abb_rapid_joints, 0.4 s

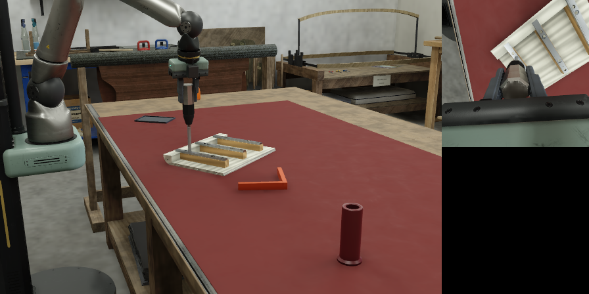R joints 49 20 15 99 3 67 -127, 436 -259 206, -1 17 -98, 100 3 0, 33. Torso joints 430. Base. Camera -37 -1747 496, 35 90 -28, 93 -37 -2
MoveAbsJ [48.7,20.1,14.8,99.2,3.2,67.2,-127.4], vmax, fine, tool0;
g_MoveTo 33.4;
Set_torso [429.7];
Set_base [0.0,0.0,0.0];

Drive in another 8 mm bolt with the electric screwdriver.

MoveAbsJ [48.7,20.3,14.8,99.8,3.2,66.4,-127.5], vmax, fine, tool0;
g_MoveTo 0.0;
